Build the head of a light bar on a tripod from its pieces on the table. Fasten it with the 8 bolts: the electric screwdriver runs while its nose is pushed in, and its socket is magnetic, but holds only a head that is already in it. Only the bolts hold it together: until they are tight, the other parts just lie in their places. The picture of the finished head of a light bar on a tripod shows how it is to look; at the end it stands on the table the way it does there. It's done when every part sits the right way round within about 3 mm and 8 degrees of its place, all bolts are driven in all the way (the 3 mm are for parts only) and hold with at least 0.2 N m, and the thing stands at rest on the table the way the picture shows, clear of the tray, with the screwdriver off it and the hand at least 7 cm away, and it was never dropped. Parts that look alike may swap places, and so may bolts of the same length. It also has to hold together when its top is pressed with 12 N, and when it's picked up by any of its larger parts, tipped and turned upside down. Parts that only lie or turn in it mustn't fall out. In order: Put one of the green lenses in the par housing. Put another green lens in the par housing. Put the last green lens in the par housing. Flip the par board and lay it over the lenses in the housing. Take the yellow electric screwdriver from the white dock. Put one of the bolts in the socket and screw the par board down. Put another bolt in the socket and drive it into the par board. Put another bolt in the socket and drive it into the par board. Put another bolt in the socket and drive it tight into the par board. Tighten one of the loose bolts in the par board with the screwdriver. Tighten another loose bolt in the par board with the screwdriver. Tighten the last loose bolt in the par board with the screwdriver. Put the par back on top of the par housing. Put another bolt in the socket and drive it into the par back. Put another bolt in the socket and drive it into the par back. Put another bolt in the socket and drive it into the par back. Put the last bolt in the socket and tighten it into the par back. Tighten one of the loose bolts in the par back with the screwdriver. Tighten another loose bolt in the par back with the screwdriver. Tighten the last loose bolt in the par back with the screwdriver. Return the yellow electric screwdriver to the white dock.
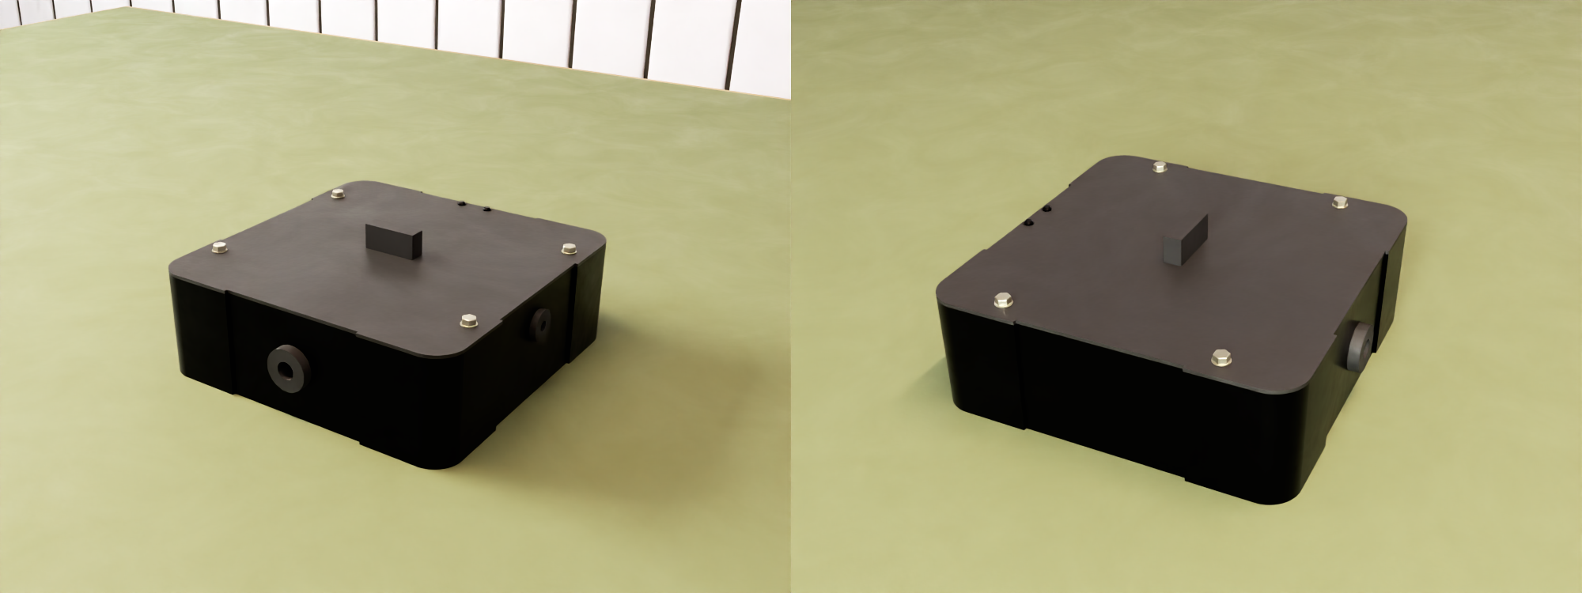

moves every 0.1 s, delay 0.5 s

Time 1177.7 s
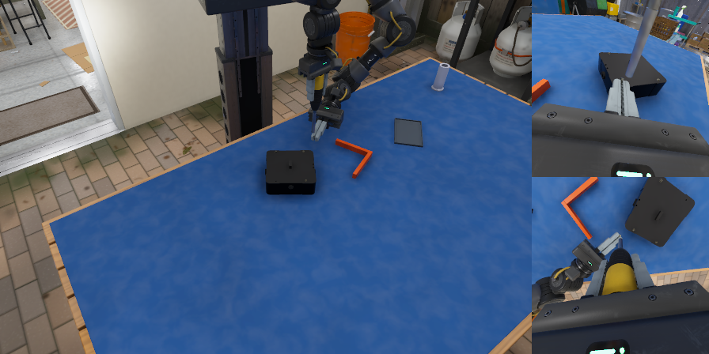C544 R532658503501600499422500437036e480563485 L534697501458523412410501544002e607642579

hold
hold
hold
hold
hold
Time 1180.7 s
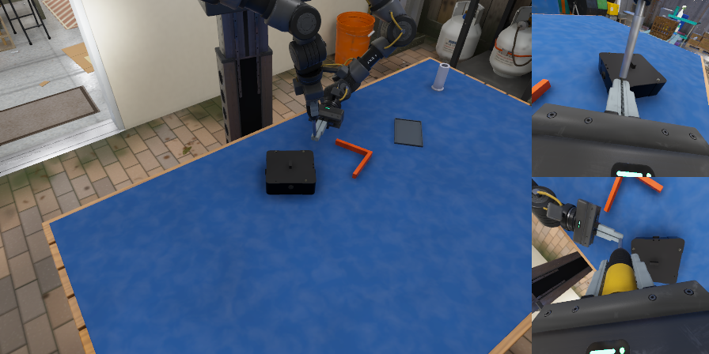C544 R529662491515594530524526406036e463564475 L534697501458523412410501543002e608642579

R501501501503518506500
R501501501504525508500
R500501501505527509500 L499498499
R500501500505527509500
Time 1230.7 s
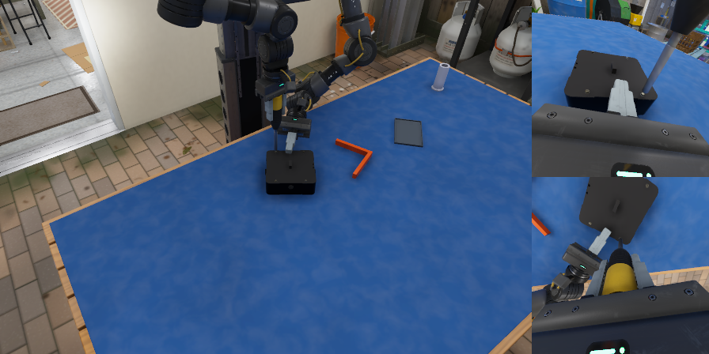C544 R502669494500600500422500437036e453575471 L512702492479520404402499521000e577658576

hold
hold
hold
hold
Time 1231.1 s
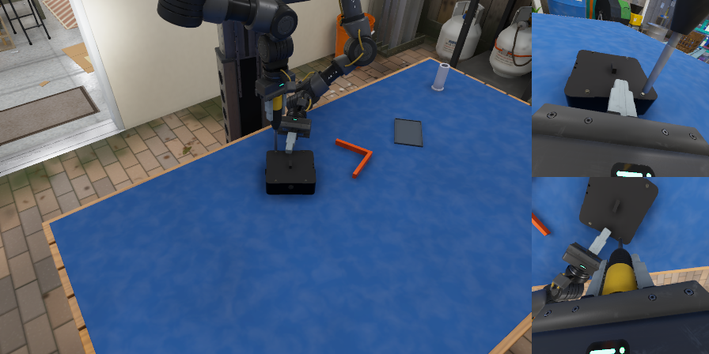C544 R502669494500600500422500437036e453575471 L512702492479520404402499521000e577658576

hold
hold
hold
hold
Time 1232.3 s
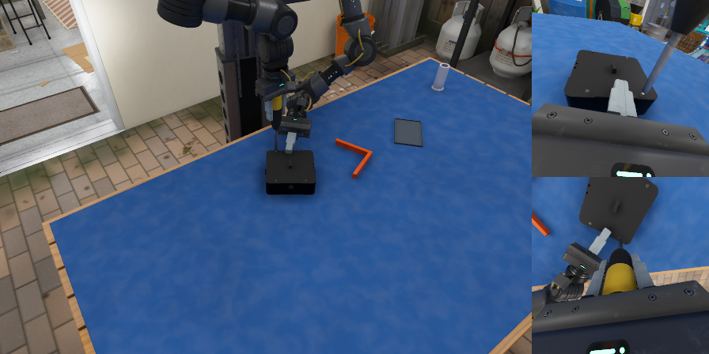C544 R502669494500600500422500437036e453575471 L512702492479520404402499521000e577658576

hold
hold
hold
hold
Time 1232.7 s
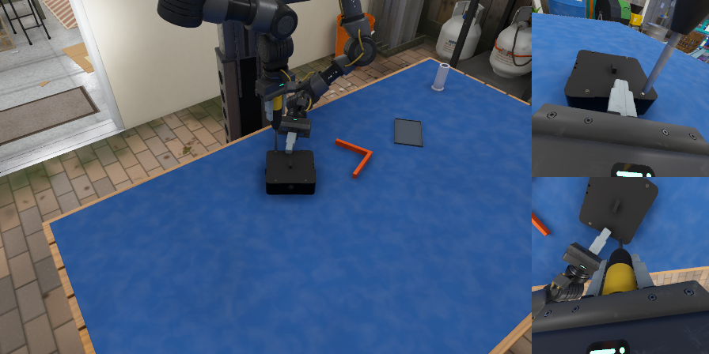C544 R502669494500600500422500437036e453575471 L512702492479520404402499521000e577658576

hold
hold
hold
hold
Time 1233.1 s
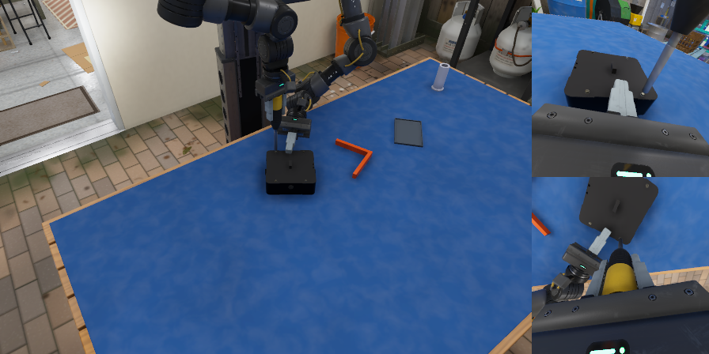C544 R502669494500600500422500437036e453575471 L512702492479520404402499521000e577658576

hold
hold
hold
hold
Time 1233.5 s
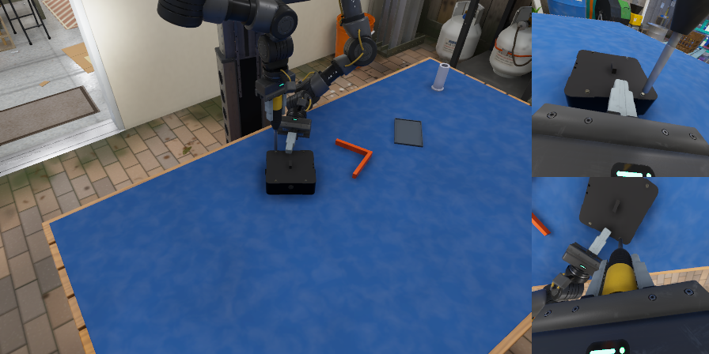C544 R502669494500600500422500437036e453575471 L512702492479520404402499521000e577658576

hold
hold
hold
hold
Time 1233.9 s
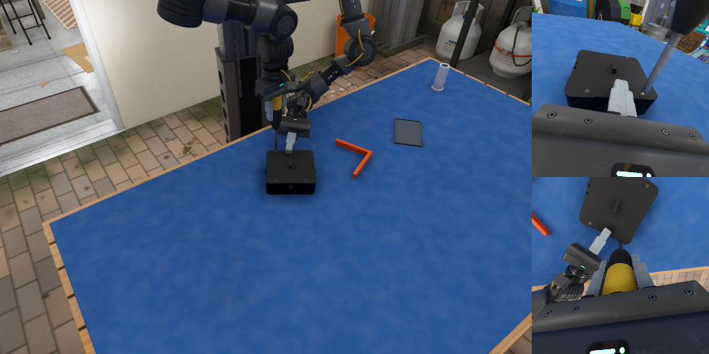C544 R502669494500600500422500437036e453575471 L512702492479520404402499521000e577658576

hold
hold
hold
hold
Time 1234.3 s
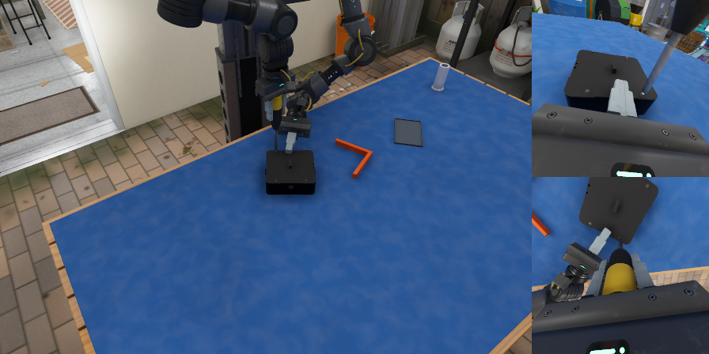C544 R502669494500600500422500437036e453575471 L512702492479520404402499521000e577658576

hold
hold
hold
hold
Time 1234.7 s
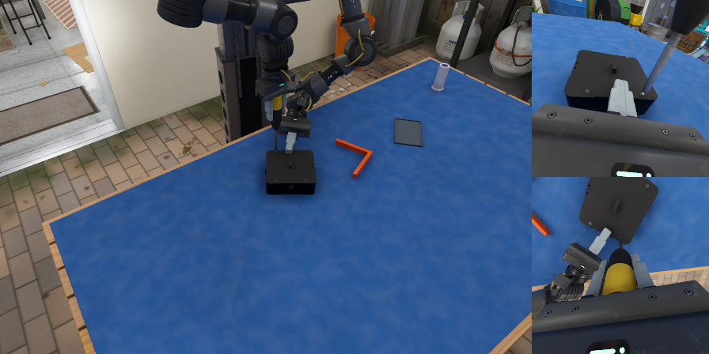C544 R502669494500600500422500437036e453575471 L512702492479520404402499521000e577658576

hold
hold
hold
hold
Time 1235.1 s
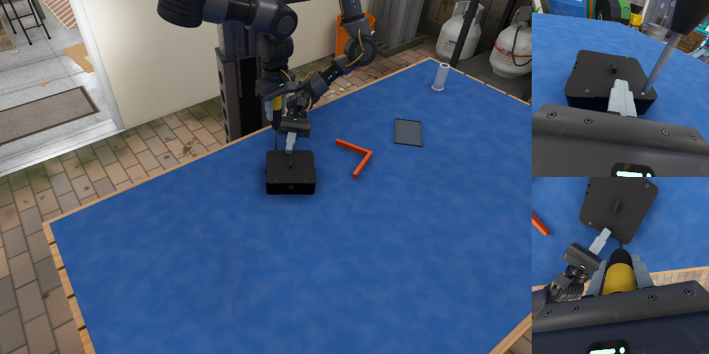C544 R502669494500600500422500437036e453575471 L512702492479520404402499521000e577658576

hold
hold
hold
hold
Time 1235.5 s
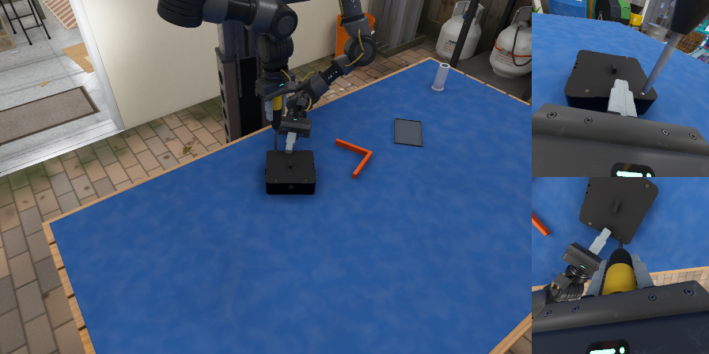C544 R502669494500600500422500437036e453575471 L512702492479520404402499521000e577658576

hold
hold
hold
hold
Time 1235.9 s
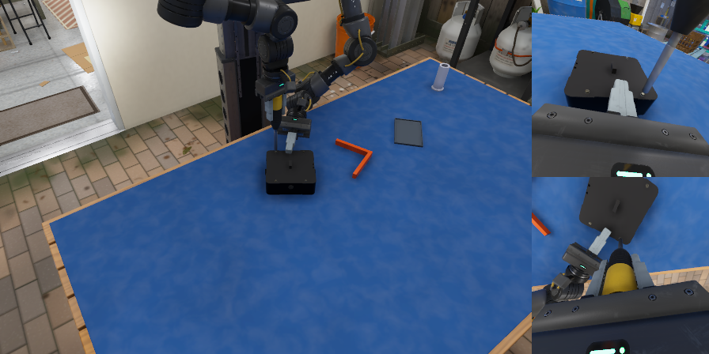C544 R502669494500600500422500437036e453575471 L512702492479520404402499521000e577658576

hold
hold
hold
hold
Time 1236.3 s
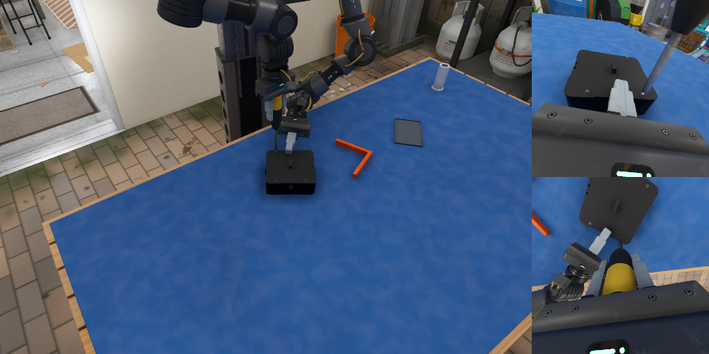C544 R502669494500600500422500437036e453575471 L512702492479520404402499521000e577658576

hold
hold
hold
hold
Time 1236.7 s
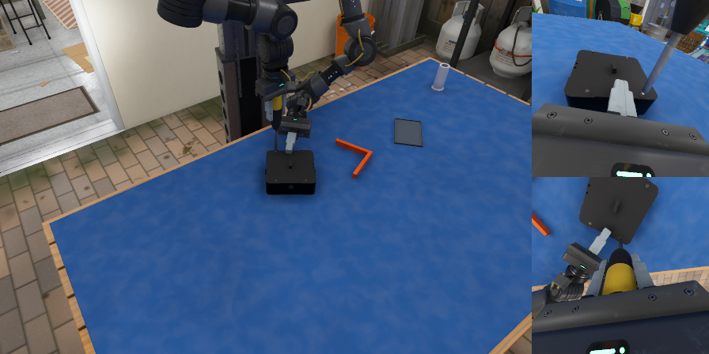C544 R502669494500600500422500437036e453575471 L512702492479520404402499521000e577658576

hold
hold
hold
hold
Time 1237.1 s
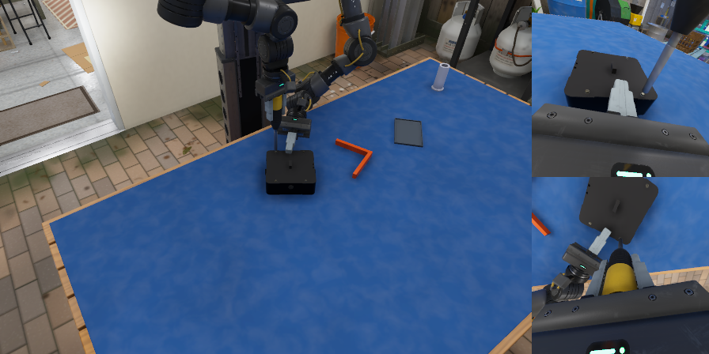C544 R502669494500600500422500437036e453575471 L512702492479520404402499521000e577658576

hold
hold
hold
hold
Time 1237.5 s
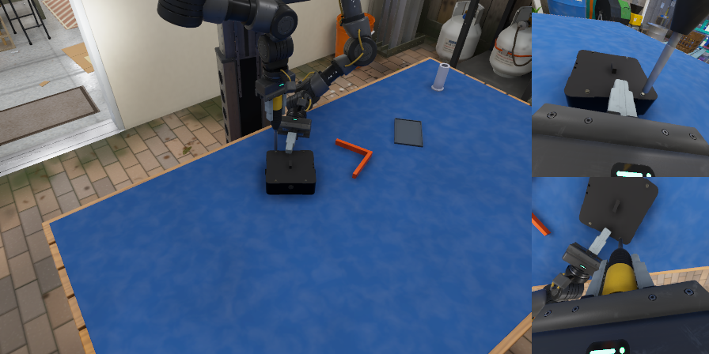C544 R502669494500600500422500437036e453575471 L512702492479520404402499521000e577658576

hold
hold
hold
hold
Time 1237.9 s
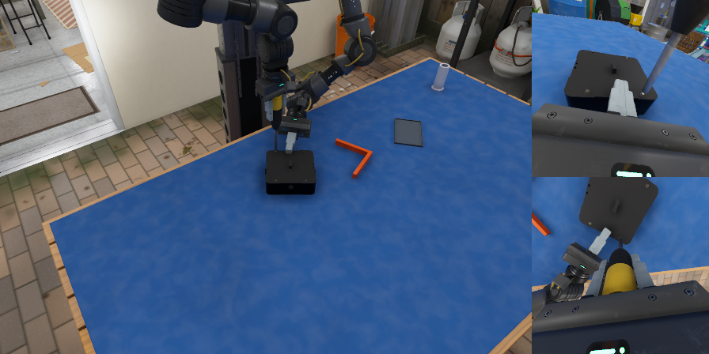C544 R502669494500600500422500437036e453575471 L512702492479520404402499521000e577658576

hold
hold
hold
R501494499
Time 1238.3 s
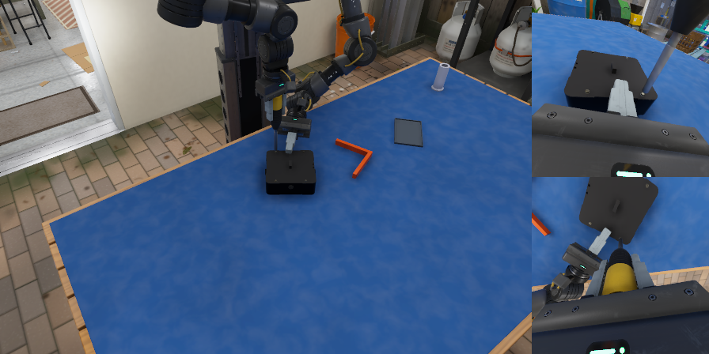C544 R502669494500600500422500437036e453575471 L512702492479520404402499521000e577658576

R501477498e499479500 L501509501
R501465498e500462501 L501508502
R501471498 L501506502
R501483500 L501504504
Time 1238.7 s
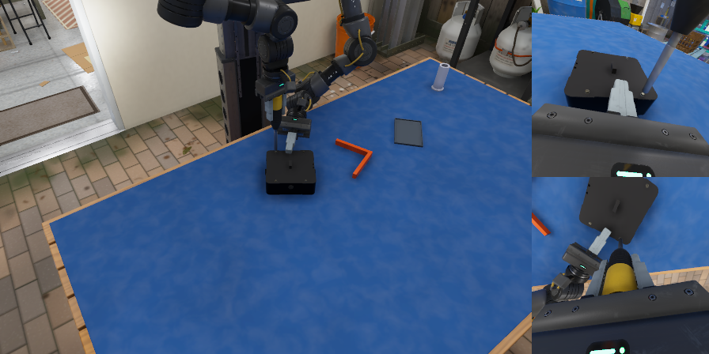C544 R502669494500600500422500437036e453575471 L512702492479520404402499521000e577658576

R500486499e499487502 L502500507
R500483498 L504494511
R500485500 L505487515
R500489501 L504480518
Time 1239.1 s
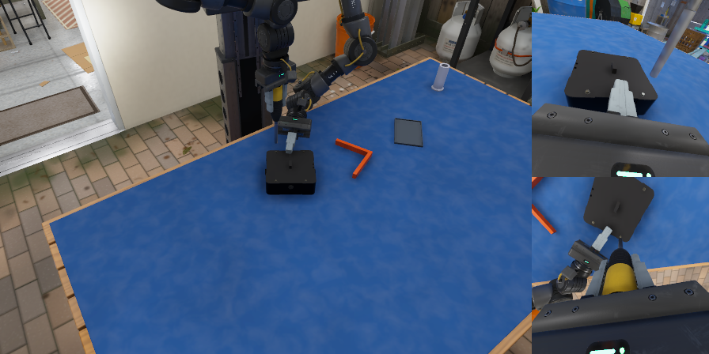C544 R503659494500600500422500437036e453564472 L513702492479521404402500521000e577657576

L504474519
L503470515
R500499500 L502470509
R500499500 L501473504e508494498
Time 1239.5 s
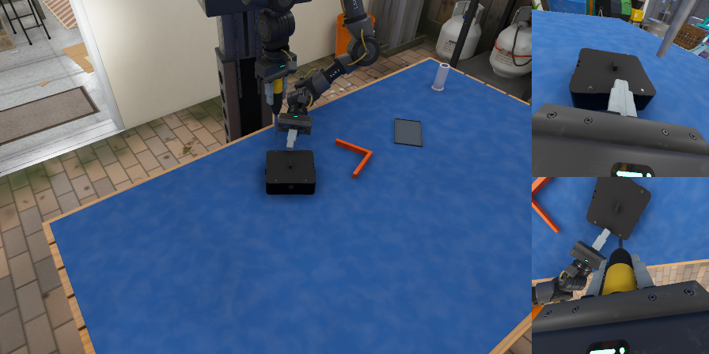C544 R503653494500600500422500437036e452559472 L514698497479523405402500522000e582658578

L500480502
L500488501
L500495501
L500498500
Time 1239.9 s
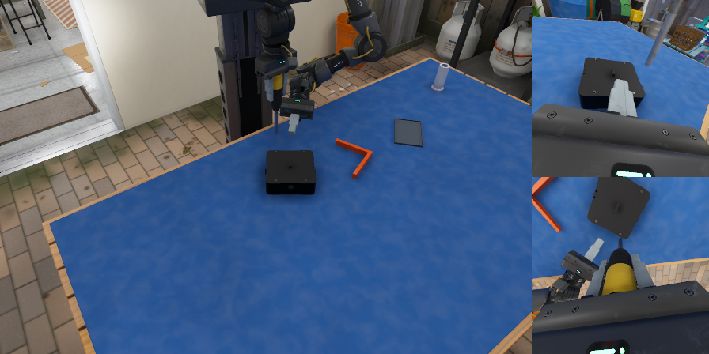C544 R503652494500600500422500437036e452558472 L515686503479524405402500522000e587656581

hold
hold
hold
hold
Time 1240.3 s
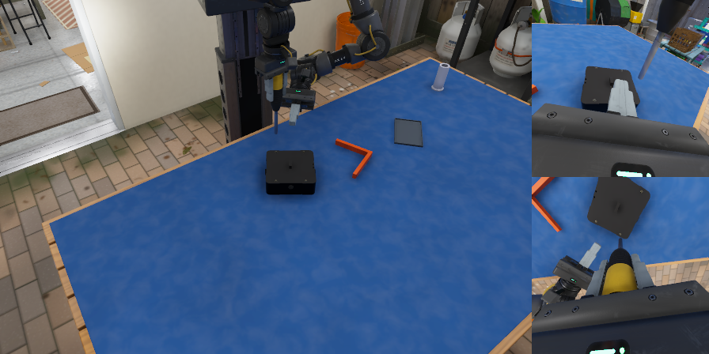C544 R503652494500600500422500437036e452558472 L515682503479523405402500522000e589655580

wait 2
B499500501
R502499501500499500500 L502500501 B494500509
R508499502500498500500 L507500503500498500500 B486500522
R516498506500496500500 L515499508499496500500 B477499538
R523497511499494500500 L520499513499494500500 B468498552
R525497513499493500500 L522499515499494500500 B460498562
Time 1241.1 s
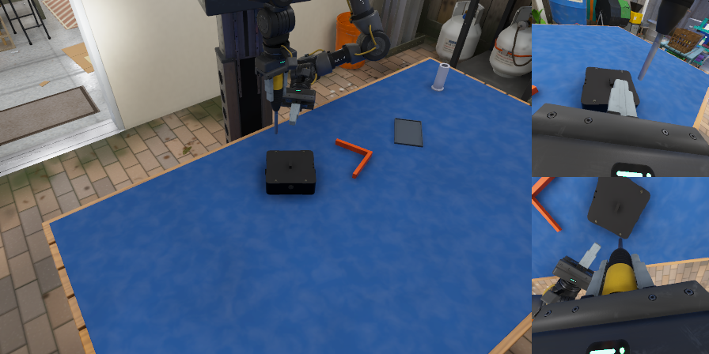C544 R503652494500600500422500437036e452558472 L515682503479523405402500522000e589655580

R521498512499494500500 L519498513500494500500 B455497568
R513498509500496499500 L513498510500495500500 B453497573
R509499506500497499500 L508500507500496500500 B451496576
R504498504 L504500504 B452497573
